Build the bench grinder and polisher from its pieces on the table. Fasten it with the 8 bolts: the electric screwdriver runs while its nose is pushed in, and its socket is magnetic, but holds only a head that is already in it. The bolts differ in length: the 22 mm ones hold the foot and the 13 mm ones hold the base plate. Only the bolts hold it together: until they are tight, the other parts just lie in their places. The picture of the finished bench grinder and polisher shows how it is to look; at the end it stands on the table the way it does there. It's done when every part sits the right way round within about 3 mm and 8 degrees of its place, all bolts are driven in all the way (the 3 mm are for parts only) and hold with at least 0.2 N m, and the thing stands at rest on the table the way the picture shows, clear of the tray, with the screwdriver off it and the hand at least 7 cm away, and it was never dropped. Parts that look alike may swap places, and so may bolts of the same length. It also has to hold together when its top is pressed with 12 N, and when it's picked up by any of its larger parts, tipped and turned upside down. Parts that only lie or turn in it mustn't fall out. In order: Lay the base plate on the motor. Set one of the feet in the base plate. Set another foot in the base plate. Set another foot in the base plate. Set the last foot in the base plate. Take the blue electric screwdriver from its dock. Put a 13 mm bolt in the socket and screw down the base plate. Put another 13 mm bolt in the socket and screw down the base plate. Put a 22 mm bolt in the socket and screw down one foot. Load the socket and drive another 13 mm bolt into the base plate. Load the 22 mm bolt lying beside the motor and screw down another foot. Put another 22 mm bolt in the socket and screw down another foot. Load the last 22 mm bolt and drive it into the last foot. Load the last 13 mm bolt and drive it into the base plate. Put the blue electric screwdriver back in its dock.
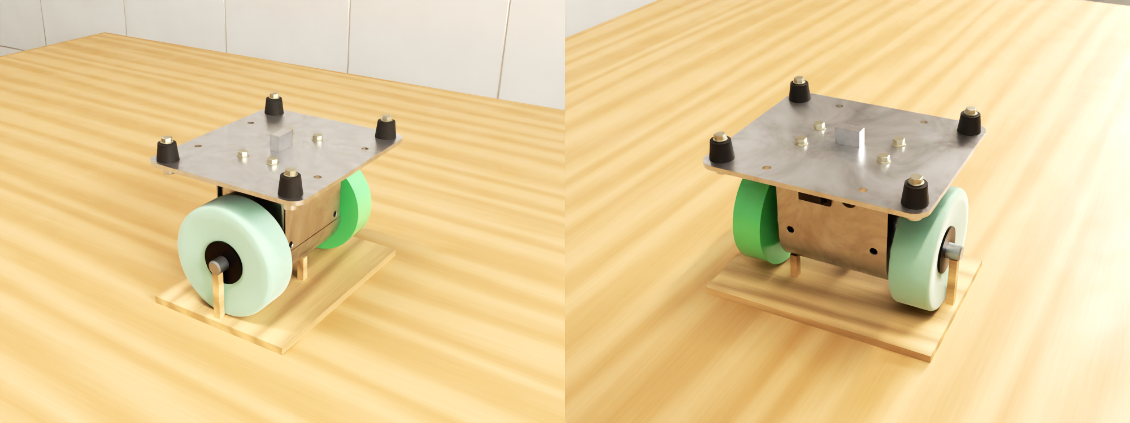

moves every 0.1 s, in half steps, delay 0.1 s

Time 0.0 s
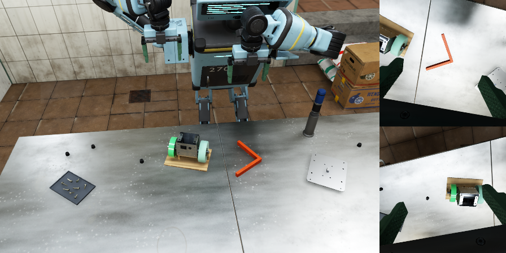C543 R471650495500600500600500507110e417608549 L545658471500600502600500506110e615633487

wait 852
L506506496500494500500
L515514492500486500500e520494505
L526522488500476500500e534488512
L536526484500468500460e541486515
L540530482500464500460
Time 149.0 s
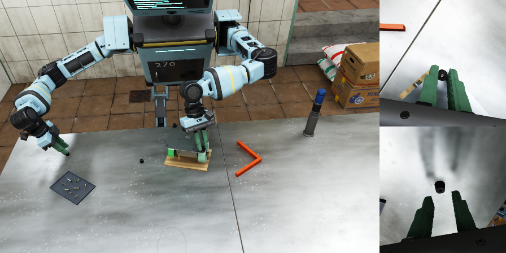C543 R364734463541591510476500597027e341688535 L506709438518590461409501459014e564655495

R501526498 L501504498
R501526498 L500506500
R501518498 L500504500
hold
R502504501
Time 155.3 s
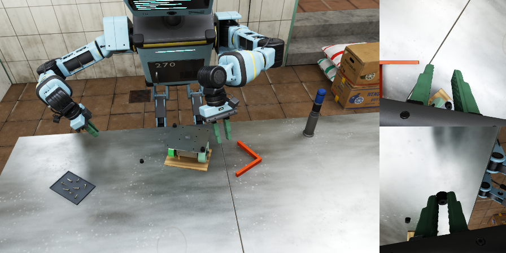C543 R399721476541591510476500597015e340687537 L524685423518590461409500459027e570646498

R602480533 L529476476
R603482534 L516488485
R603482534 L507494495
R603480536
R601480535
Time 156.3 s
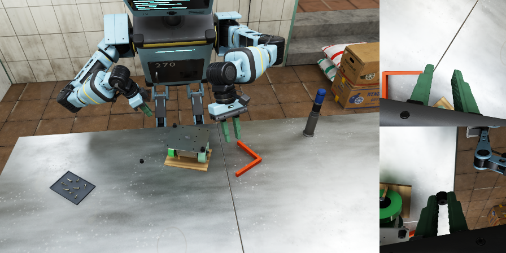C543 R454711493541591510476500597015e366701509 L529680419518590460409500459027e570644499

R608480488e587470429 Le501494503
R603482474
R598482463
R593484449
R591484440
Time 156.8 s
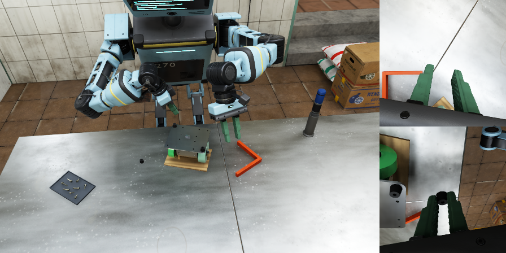C543 R482706487541591510476500597015e391696492 L529680419518590460409500459027e570643499

R588488433
R586490433
R581498433
R576510434
R558522448
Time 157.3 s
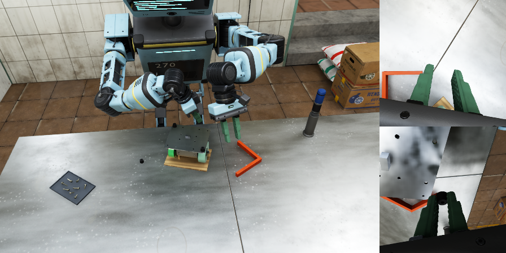C543 R505704471541591511476500597015e415689486 L529680419518590460409500459027e570643499

R533530469
R511526486
hold
R499504497
hold
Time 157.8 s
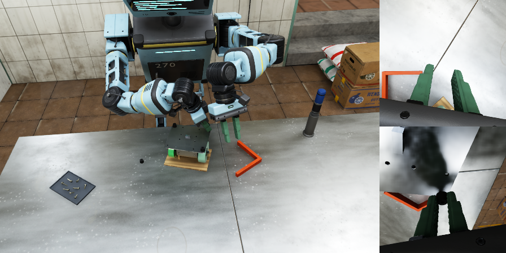C543 R512709465542590510476501597015e423689486 L529680419518590460409500459027e570643499

hold
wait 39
R500502500
R498504499
R498506499
R500506500
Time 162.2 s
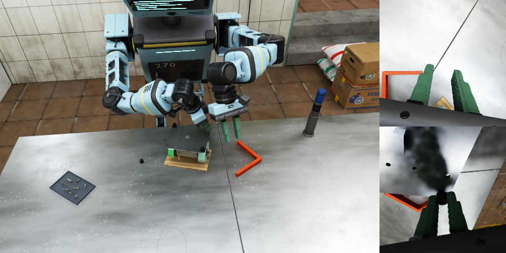C543 R512710465542590510476500597015e423689486 L529680419518590460409500459027e570643499

hold
hold
hold
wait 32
R500500500500500500514
R500500500500500500512
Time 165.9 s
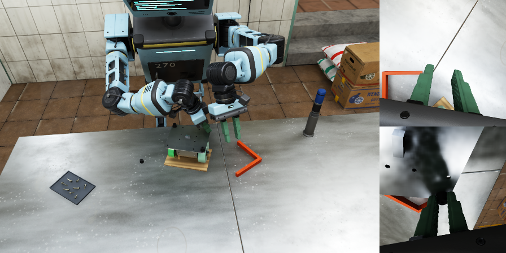C543 R512710465542590510476500597022e423689486 L529680419518590460409500459027e570643499

hold
hold
R497492501 L500492500500502500500
R493476501500502500500 L498474499497506501500
R480462506500508500500 L498446499492510503535
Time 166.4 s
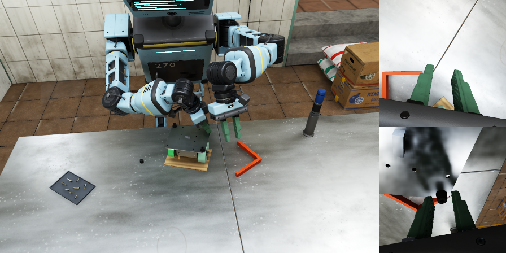C543 R512709465542590510476500597027e422689486 L529679419517590460408500461027e570643499

R454456513500520500500 L500420500489516504500
R431460520500528500500e432496498 L507404503488518503500
R415472524500532500500 L518398513487520505500
R406486524502534501500 L533406523487522505500
R404500520502534501500 L554422535487522505500
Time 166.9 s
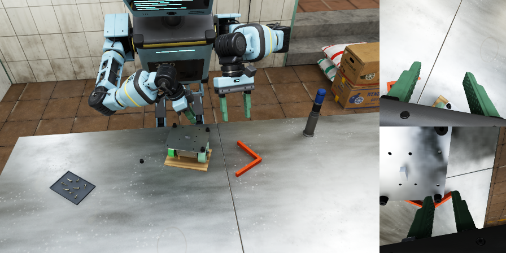C543 R493699470543590498502501600027e405689486 L533654421505585447403493478062e578634505

R403510509502534501500 L568442544485522504500
R404522496502534501500 L579464549485520504500
R407534482502534501500 L583480553487520505500
R413544469502534501500 L586492557488522506500
R419550461500534500500 L586498557487522505500e585536585
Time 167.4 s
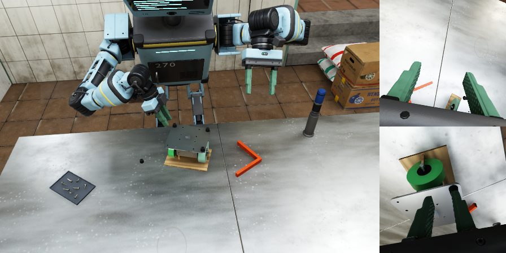C543 R470705468541590487530500595027e386693493 L551644434492577437401488497062e597637519

R424556455500534500500 L586500557487522505500
R429560450500536500500 L583500558488522503500
R433564450502536501500 L583500558488520503500
R442566454501534503500 L586498557487520505500
R452568461499532502500 L586498557488522506500
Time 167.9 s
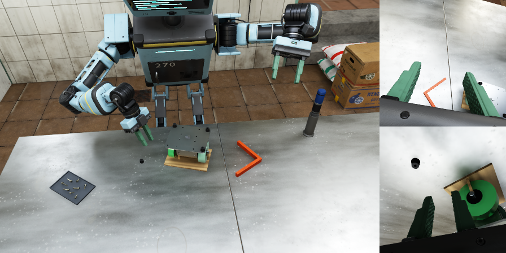C543 R451720455534591475559499581027e371699504 L574644449476568430403485518062e616648542

R464562474500526500500 L585500559488522506500
R477550484500516500500 L582500560487522505500
R490532493500508500500 L582506560487522505500
R499514497 L581514557487522505500
R500504500 L580526556485520504500
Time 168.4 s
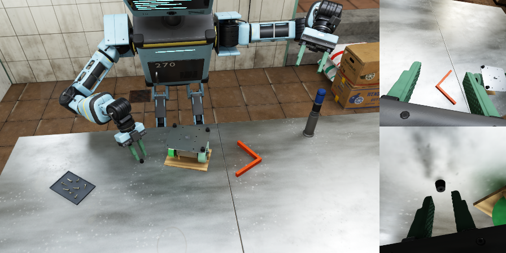C543 R444733450530591470572500569027e367704510 L598644467457556429410484541062e624658570

L576540554485520504500
L572552553487522505500e498522559
Re497496496 L566564547488522503500
L558574541488522503500e496518540
L550580540485522504500
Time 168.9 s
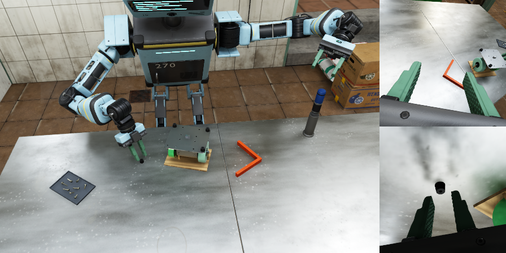C543 R444733450529591470572500570027e367705510 L615657479444545431419488558062e623662584

L544588537487522505500
L543586534487522505500
L543590532488522503500
L539592530485522504500
L530592525487522505500
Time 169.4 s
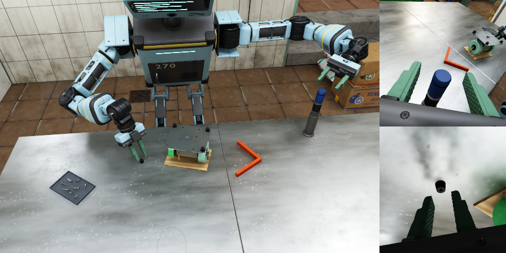C543 R444733450530591470572500570027e367705509 L629682489428532439434494575062e623665586

L519592520488520503500
L506578510488516501500
L490554497493510501500
L482528491497506501500
L487512494
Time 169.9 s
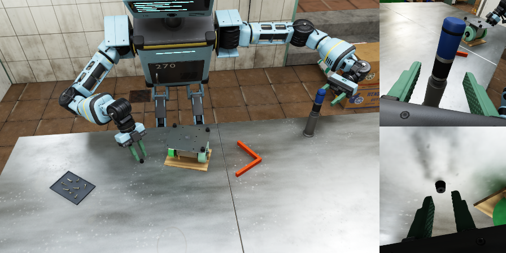C543 R444734450529591470572500570027e367705509 L630699491420525445443500582062e624667578

hold
hold
hold
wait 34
R500508500 L494502495
R501520498 L484504488
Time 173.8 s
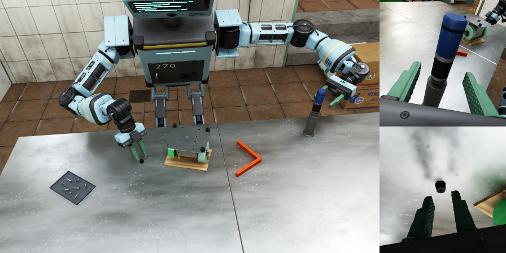C543 R444734450529591470572500570027e367705509 L629700491420526445444500583062e624667577

R501526498 L472508480
R500524500 L463510476
R500516500 L463510476
R500508500500500500473 L471508482
R500500500 L480506486
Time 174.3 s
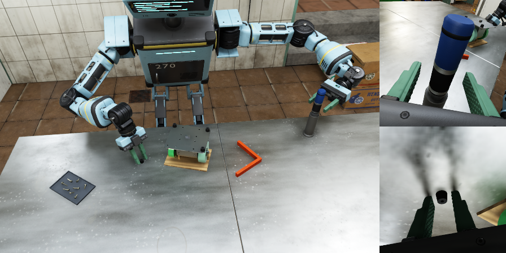C543 R444739450529591470572500570027e367707511 L622702486420526445444500583062e624667577

L485506490
L490504493
hold
hold
L500500500500500500460
